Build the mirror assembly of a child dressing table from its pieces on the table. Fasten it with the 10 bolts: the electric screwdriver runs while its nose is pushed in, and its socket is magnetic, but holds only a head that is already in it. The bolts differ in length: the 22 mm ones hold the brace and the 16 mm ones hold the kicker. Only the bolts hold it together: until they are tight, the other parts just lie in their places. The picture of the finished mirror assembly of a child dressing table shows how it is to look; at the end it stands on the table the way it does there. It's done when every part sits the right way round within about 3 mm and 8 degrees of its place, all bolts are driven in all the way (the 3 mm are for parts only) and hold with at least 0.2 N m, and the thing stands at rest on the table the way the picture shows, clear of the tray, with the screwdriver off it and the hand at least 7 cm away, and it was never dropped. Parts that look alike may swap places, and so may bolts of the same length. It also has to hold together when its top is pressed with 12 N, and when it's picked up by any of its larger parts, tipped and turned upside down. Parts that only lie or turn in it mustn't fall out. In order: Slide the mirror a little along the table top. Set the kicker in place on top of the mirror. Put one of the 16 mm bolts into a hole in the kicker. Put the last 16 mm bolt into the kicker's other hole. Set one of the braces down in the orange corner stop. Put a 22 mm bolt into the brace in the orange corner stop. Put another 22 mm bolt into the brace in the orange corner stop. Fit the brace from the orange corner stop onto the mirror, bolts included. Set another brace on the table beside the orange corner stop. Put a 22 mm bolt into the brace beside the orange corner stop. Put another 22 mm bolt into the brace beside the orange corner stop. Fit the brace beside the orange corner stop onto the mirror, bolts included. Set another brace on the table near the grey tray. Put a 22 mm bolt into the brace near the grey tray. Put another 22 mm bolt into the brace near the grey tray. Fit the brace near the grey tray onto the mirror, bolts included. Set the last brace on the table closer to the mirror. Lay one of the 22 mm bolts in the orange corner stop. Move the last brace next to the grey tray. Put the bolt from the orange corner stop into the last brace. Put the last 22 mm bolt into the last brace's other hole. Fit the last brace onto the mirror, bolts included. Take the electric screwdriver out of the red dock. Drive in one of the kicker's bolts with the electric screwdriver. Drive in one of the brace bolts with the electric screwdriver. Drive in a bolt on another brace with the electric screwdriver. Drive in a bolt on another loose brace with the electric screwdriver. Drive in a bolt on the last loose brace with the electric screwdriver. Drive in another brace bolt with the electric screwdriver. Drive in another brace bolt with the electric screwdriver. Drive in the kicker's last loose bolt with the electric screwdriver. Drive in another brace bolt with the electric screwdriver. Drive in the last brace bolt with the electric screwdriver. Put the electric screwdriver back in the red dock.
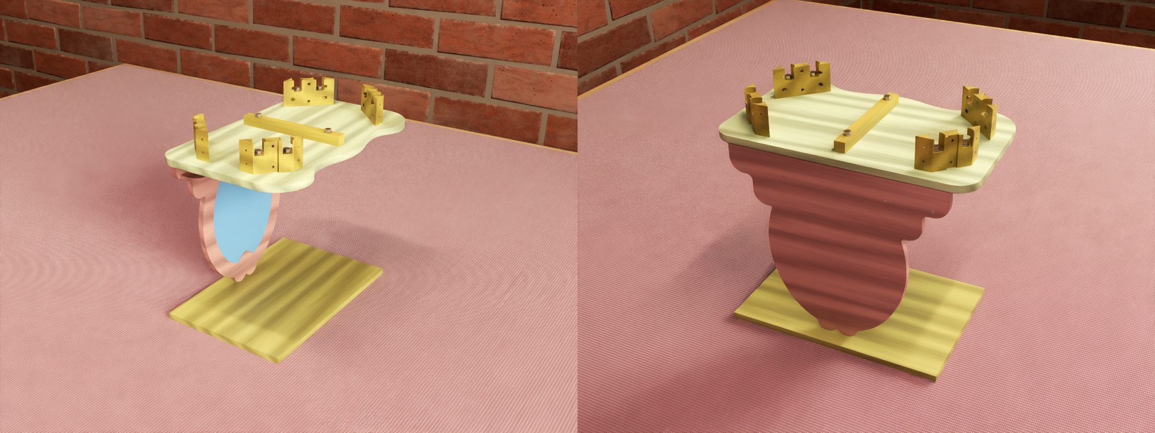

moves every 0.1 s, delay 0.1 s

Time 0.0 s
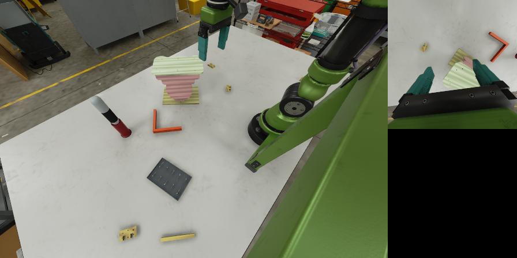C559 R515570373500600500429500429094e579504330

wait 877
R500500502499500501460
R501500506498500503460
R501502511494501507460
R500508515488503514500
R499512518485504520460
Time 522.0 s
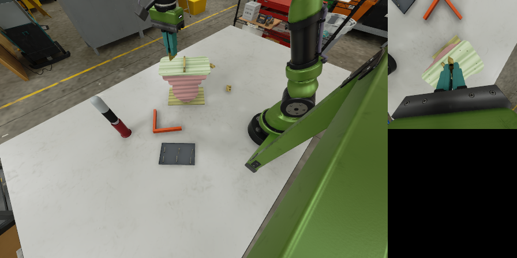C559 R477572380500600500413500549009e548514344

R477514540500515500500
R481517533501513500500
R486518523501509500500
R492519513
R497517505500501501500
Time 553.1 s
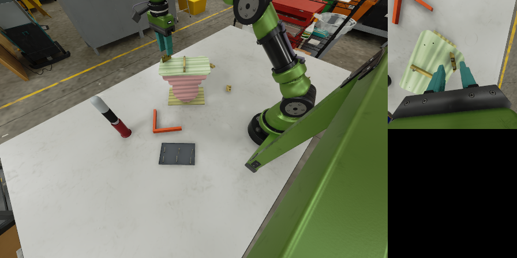C559 R469581398500600500426500568040e534529356

R541493502500495500500
R547496501500493500500
R551499500500493500500
R552502499500493499500
R552503499500493499500
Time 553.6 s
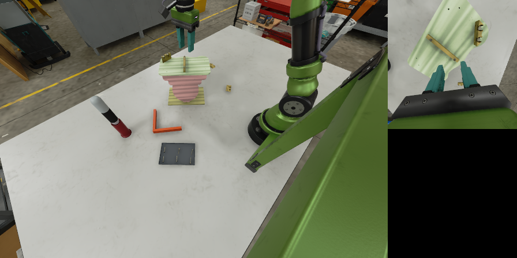C559 R493579399499600500419499559040e552515351

R551505499500493499500
R551507498500493500500
R551510497500493500500
R549514498499492499500
R546519499499492499500
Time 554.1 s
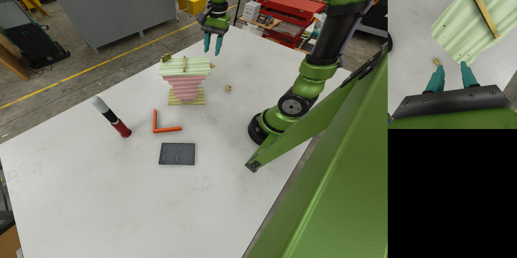C559 R521583398499600501412499547040e570506342

R543525499500493499500
R540531499500493500500
R535537501500493500500
R530542504500493499500
R522546505500493499500
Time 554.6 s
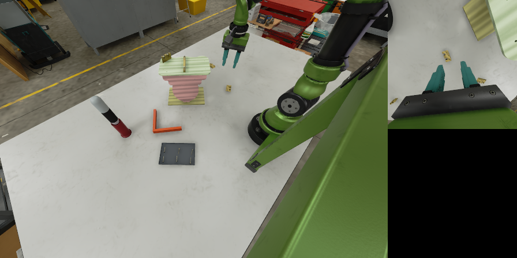C559 R542599398500600500406500534040e576505338

R516548504500493500500
R510546502500494500500
R505542502500495500500
R503536501501496500500
R502529500
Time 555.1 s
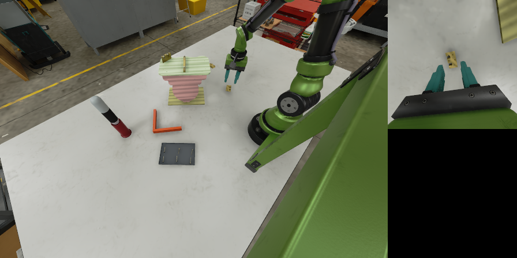C559 R549624399500600500403500524040e570508350

R500520500500499500500
R499513500
R499507500
hold
hold
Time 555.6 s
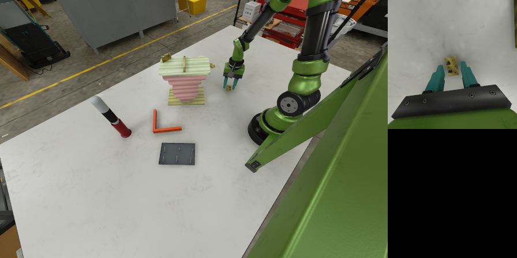C559 R549632399500600500402500522040e566512357

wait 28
R500501500
R500504500
R500507499
R500507499
hold
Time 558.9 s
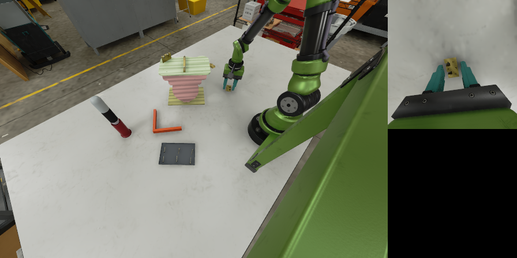C559 R549634399500600500402500522040e566512358

R500502500
R500501500500500500494
hold
hold
R500500500500500500494
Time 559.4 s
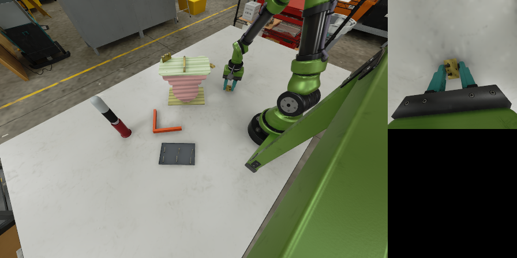C559 R549635399500600500402500522034e565513359

hold
R500500500500500500494
hold
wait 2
R500499500500500500494
hold
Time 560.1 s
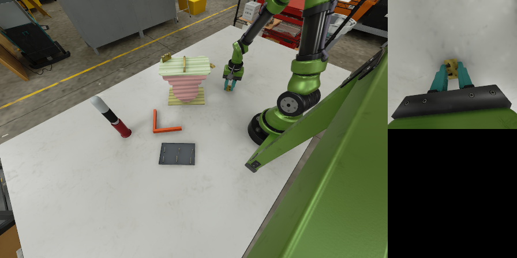C559 R549635399500600500402500522027e565513359

R500500500
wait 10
R500498500
R501493500
R500485499
R499477499500498500500
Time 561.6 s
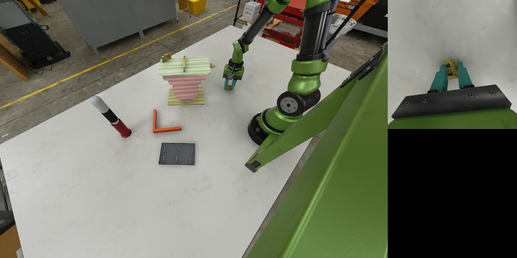C559 R549634399500600500402500522027e566512358

R497469500500495500500
R492460502500492500500
R486454503500490500500
R481453501500488500500
R477455500500488500500
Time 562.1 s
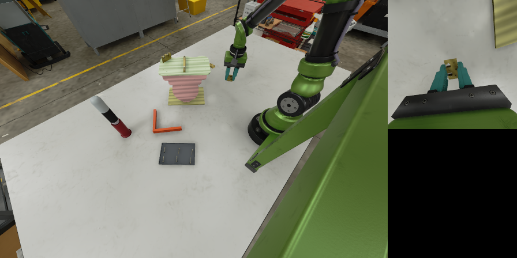C559 R545615399500600500401500511027e572507346

R473457501499488500500
R470458502499488500500
R467461502500488500500
R465466502500488500500
R466473502500490500500
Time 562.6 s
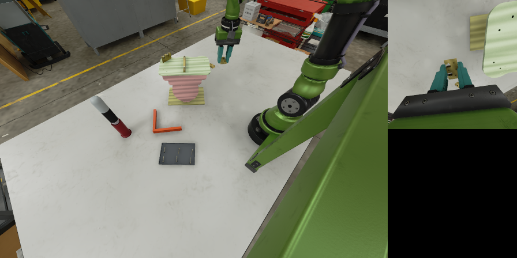C559 R531592400500600500401500489027e573506341

R469481502500492500500
R475491502500494500500
R482501501500496500500
R490510501500498501500
R496515501500499501500
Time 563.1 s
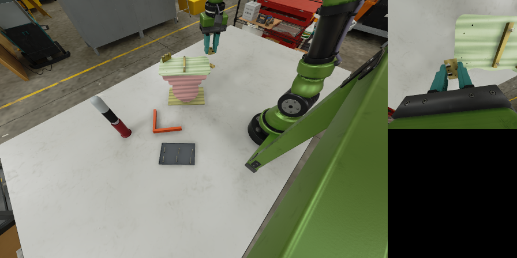C559 R516583401501600500403501475027e567508345

R499514500
R500510500
R500505500
hold
hold
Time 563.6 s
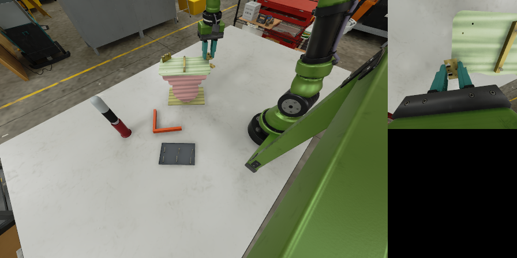C559 R515589401500600500403500474027e566508347

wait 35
R500501500
R500503500
hold
R500502500
hold
R500500500500500500515
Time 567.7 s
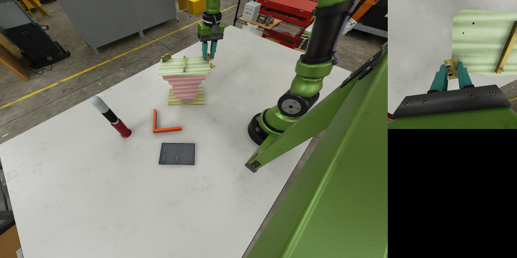C559 R515590401500600500403500474027e566509347

R500500500500500500510
hold
hold
hold
hold
hold
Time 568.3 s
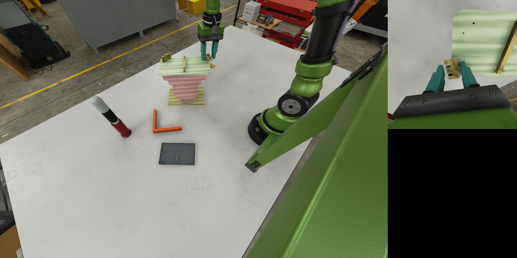C559 R515590401500600500403500474037e566509347

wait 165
R500498500
R500493499
R501490499500500501484
R501490501499500506500
R502492501497500512500
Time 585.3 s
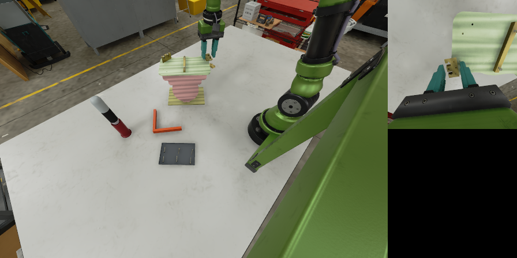C559 R515588401499600500403499474037e566508346

R504496501494500519500
R505499502493500524500
R505501503493500527500
R505502502493500528500
R506503502493500528500
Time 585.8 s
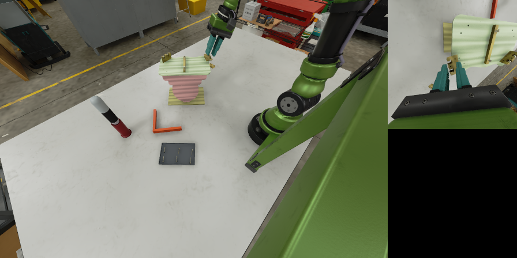C559 R517586402464593490410462476021e574506344

R506503501493500528500
R505504501493500527500
R505503502493500527500
R506502502493500528500
R507502502493500528500
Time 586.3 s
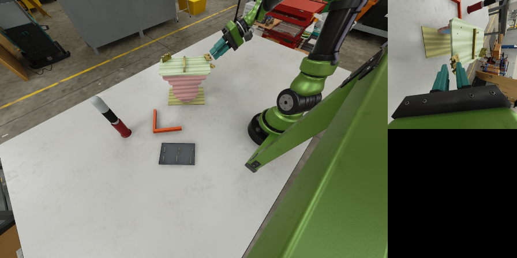C559 R520588402423561479441421485021e578508352

R508502502493500528500
R508502502494500527500
R506503502494500524500
R502503501495500519500e517523531
R495503499497500513500
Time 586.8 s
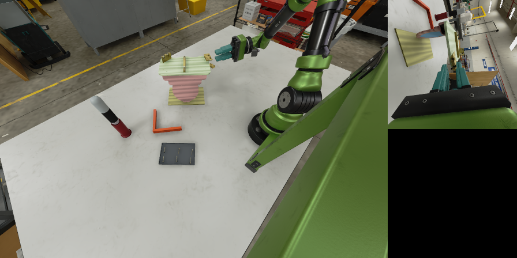C559 R524589403404513475487401497021e584518373

R490502497498500507500
R489501496
R491500496
R495500498
hold
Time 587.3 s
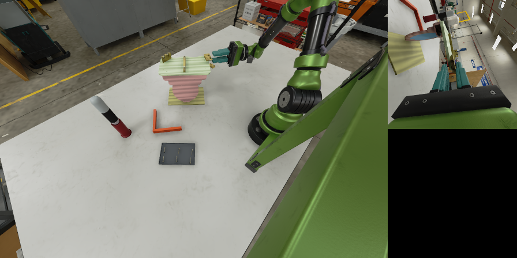C559 R520590402403500475500400500021e586523378

hold
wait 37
R497500499
R493500498
R492500498
R493500499
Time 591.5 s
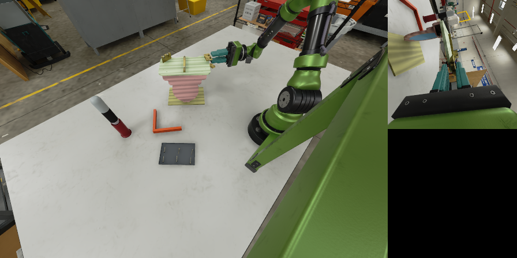C559 R518590402403500475500400500021e585523378

R496500499
hold
hold
R500500500500500501494
hold
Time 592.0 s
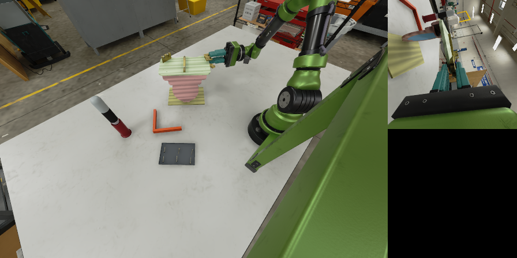C559 R516590401403500475500400500021e584523378

hold
hold
R500500500500500500495
hold
R500500500500500499497
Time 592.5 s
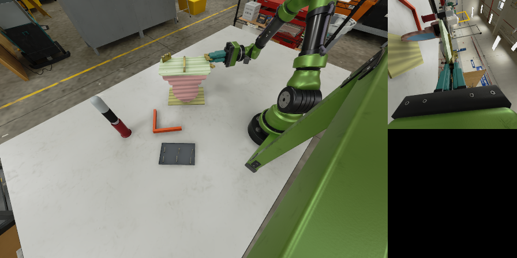C559 R516590401403499475501400500010e584523378

hold
R500501500500500500497
hold
hold
hold
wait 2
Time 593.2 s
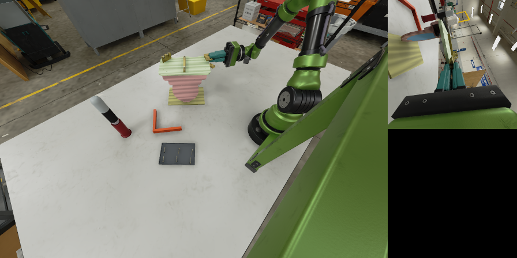C559 R516590401403499475501400500009e584523378

hold
hold
hold
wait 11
R501499500
R502494501
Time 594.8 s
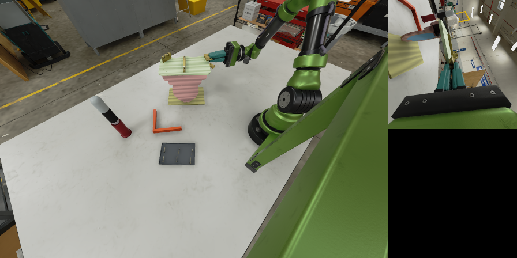C559 R516590401403499475501400500009e584523378

R502488500502499499500
R500484496506495496500
R498483491511491494500
R496484485516487491500
R494487480519484489500
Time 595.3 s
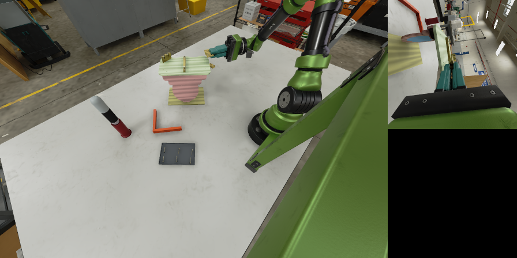C559 R517583399405507468495400491009e583518372

R492489477520483488500
R492491477521483488500
R491492475521483488500
R491493474521483488500
R489496473521483488500
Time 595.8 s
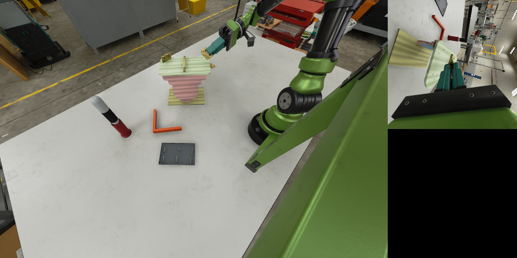C559 R513578387424542451483414452009e579509356

R488500472521482488500
R487503471520482488500
R486505471520483488500
R486508470521483488500
R486513469521483488500
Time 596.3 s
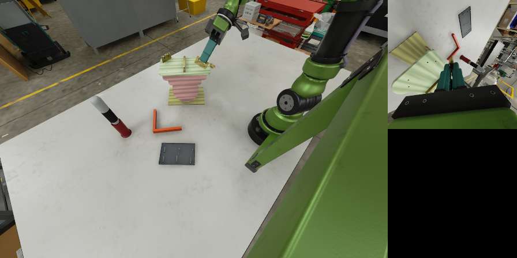C559 R506578372453575454489443419009e576505342

R486519470521483488500
R487527472521484488500
R488536475520484488500
R489543479519484489500
R491547484517486491500
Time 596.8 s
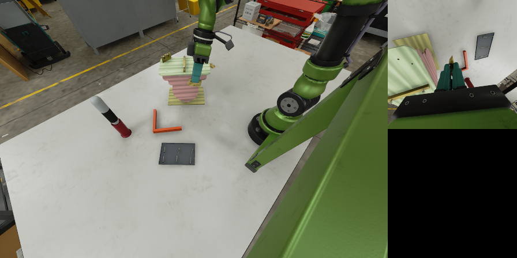C559 R499591357485596479509480402009e572505338

R494549488514489492500
R496548492509493495500
R497544495505496497500
R498537497503498499500
R499531499
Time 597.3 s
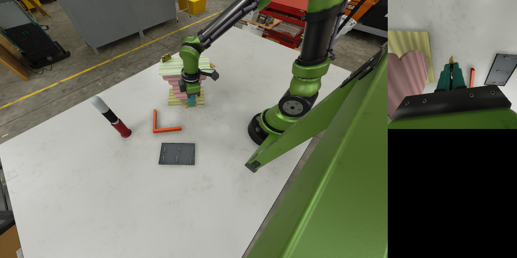C559 R495616351499600499525499403009e557511345

R500524500
R500519500
R500514500
R500510501
R500505501
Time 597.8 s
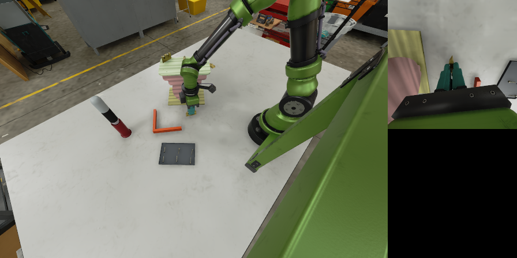C559 R495629351499600500526500403009e549515349

hold
hold
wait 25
R500501500
hold
R500502500
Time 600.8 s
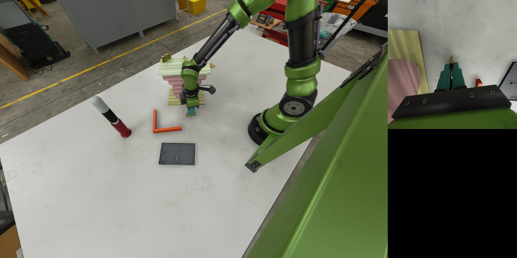C559 R495630351499600500526500403009e549516349

R500502500
hold
R500501500500500499510
hold
R500500500500500500500
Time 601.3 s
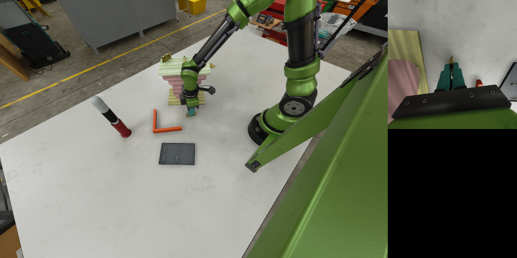C559 R495631351500600500526500403009e548516350

hold
hold
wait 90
R500499500
R500494500
R501487498499501500492
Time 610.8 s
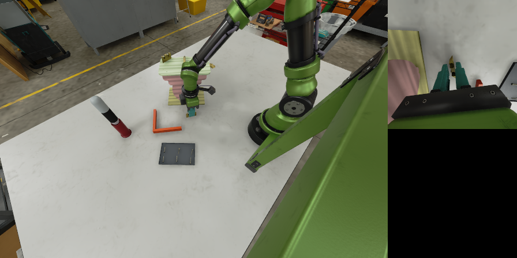C559 R495631351500600500526500403019e548516349

R503482493497505499500
R506482487494511497500
R509487479491518495500
R512493472488523493500
R513497470487525492500
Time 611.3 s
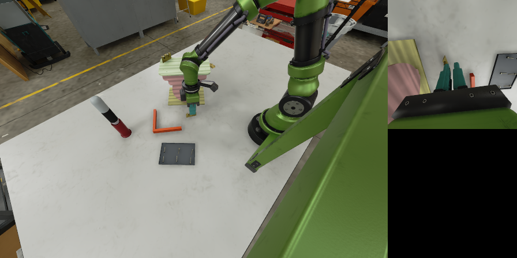C559 R498623345503600492510491401011e553513347

R511499470487526491500
R509500470487526491500
R508500470488526490500
R506500471488525490500
R504500472488525490500
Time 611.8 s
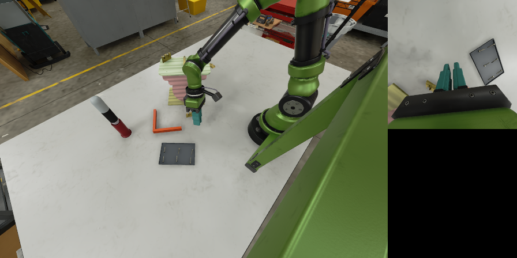C559 R503622329508594466460472413011e553513348

R502501474489525489500
R500501476489525489500
R499500477489525488500
R497500477489525488500
R495501478489525488500
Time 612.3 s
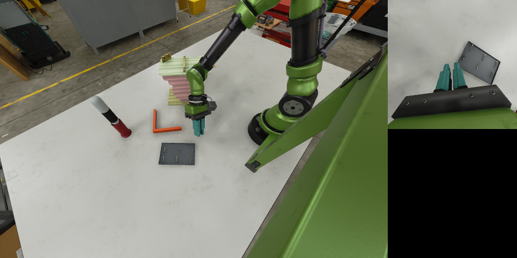C559 R504622315505583444420470448011e551515350

R494501481489525488500
R492502484489525488500
R491502486489524488500
R491504488490523488500
R491506490491520489500e492510512
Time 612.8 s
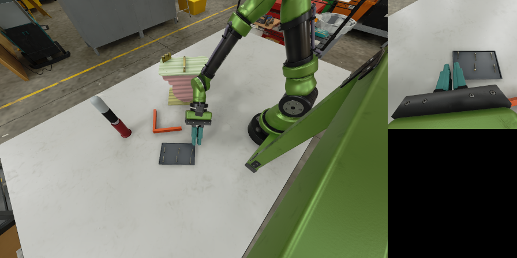C559 R500623305493569428401485496011e547518353

R493510493493516491500
R495512497495511494500
R498512499
R499510500
hold
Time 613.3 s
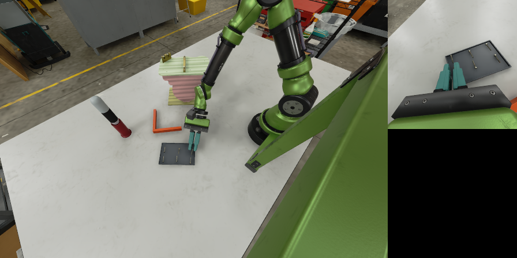C559 R497628302483563424402500522011e542524359

hold
hold
hold
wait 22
R500502500
R500504501
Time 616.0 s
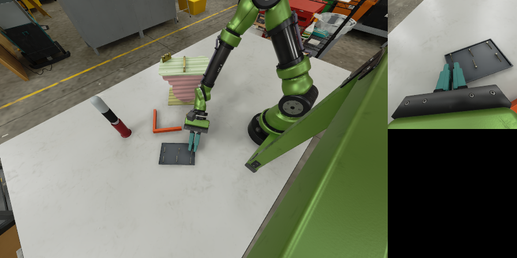C559 R497630302483563424402500521011e541525360

R499504501500498500500
R498503501500494500500
R498502500500491500500
R498501500500490500500
R498501499500490500500
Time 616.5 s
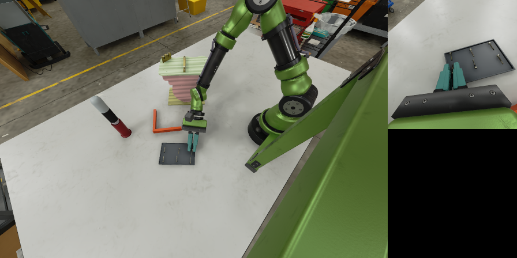C559 R496631302491563423401500512011e539527360

R497500500500490500500
R497500500500490500500
R498500500500490500500
R499500500501493500500
hold
